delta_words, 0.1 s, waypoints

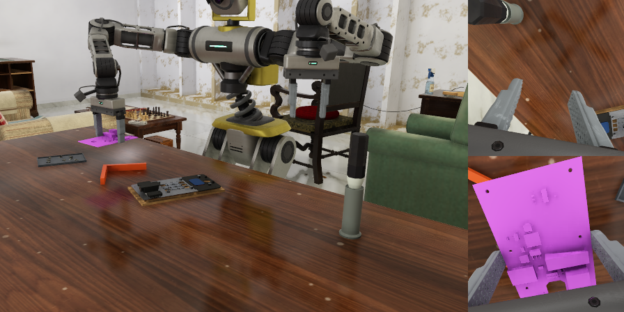R -381 328 1331, 0 100 0, -79 0 61, 99. L 164 173 953, 0 100 0, -100 0 0, 54. Base. Camera 1194, 0 28 96, 100 -2 0

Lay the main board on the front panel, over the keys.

R right 83 down 6 near 53 cw 8 close 9 L right 68 up 2 near 45 ccw 1 B500500500
